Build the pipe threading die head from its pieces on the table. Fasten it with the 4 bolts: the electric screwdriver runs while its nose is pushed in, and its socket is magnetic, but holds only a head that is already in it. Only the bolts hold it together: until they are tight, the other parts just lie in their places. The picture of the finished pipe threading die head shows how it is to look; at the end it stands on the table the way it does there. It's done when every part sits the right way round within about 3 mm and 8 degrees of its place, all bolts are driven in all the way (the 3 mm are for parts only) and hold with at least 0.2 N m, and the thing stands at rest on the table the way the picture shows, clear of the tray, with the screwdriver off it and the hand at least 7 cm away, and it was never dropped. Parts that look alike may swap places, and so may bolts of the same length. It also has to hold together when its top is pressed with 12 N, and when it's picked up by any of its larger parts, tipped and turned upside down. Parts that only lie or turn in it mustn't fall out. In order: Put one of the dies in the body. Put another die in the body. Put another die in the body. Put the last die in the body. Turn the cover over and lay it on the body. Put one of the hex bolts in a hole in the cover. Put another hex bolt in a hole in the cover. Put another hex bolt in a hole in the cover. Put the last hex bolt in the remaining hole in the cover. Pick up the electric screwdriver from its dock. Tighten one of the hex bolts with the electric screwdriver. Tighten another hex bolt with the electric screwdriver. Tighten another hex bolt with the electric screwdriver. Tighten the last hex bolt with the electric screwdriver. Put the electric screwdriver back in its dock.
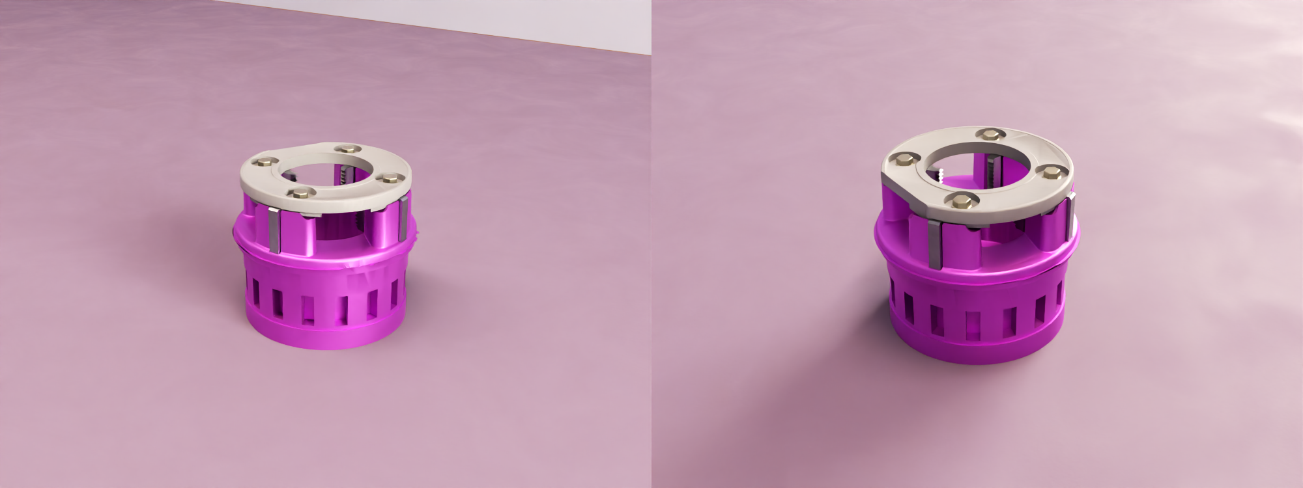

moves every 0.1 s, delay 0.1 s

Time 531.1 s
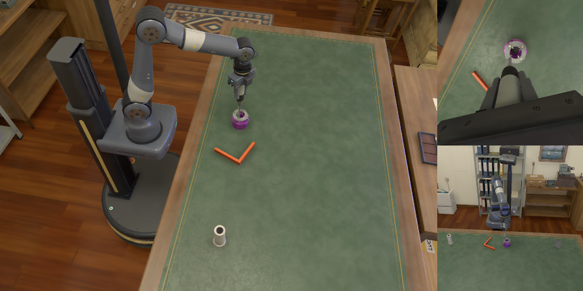C554 R522750495501600500575500567032e444659485

hold
hold
R499499499
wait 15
R499500499
R500503499
R500505499
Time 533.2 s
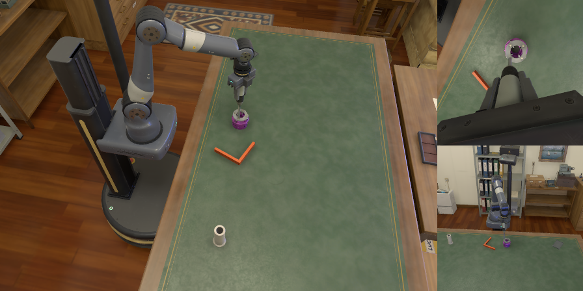C554 R522751495501600500575500567032e444659485

R499505500
R499504500
R499505499
hold
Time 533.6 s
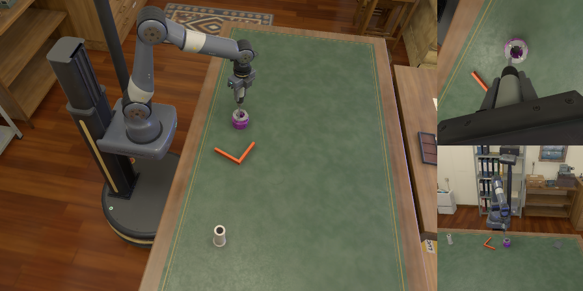C554 R522753495501600499575500567032e445660485

hold
R500503500
R500503500
R499504499
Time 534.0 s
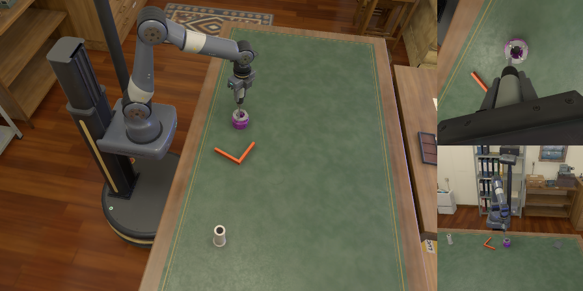C554 R522753495501600500575500567032e445660485

hold
hold
R500503500
R500504500
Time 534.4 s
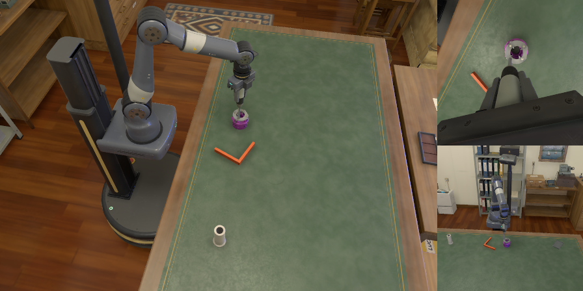C554 R522754495501600500575499567032e445660485

hold
hold
R499504499
hold
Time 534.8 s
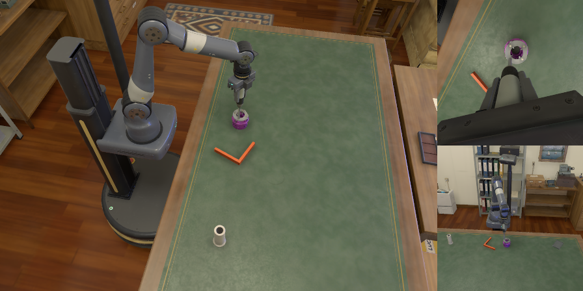C554 R522754495501600500575500567032e446660485

hold
hold
R500504499
hold
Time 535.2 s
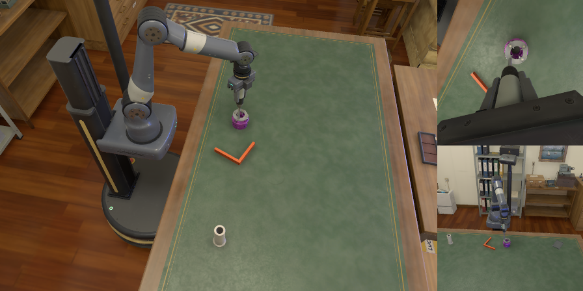C554 R522754495501600500574500567032e446660485

hold
R499504500
hold
R499505499
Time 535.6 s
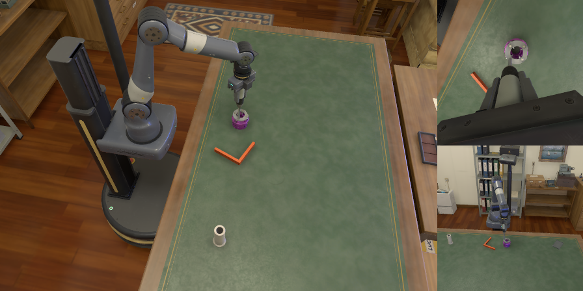C554 R522754495501600500575500567032e446660485

hold
R500504499
hold
hold
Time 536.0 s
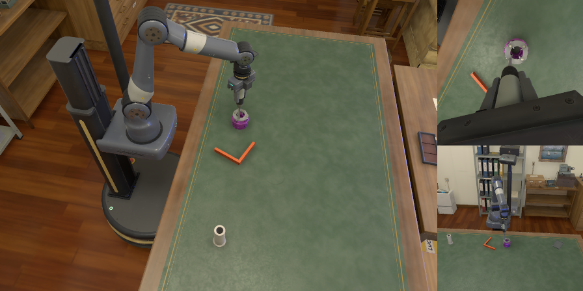C554 R522754495501600500574500567032e446660485

R499504499
hold
hold
R499505500
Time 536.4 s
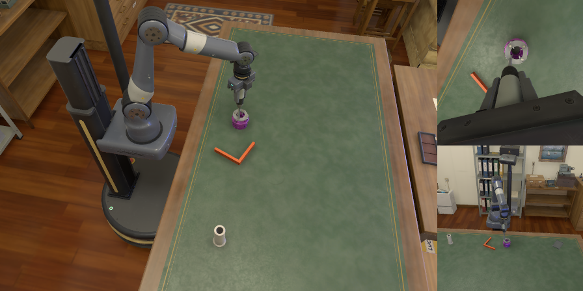C554 R522754495501600500574500567032e446660485

hold
hold
R500504499
hold
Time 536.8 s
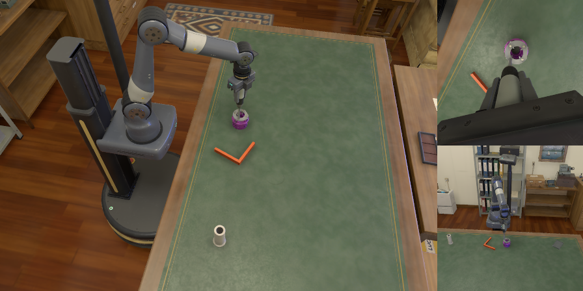C554 R522755495501600500575500567032e446660485

hold
R499505499
hold
hold
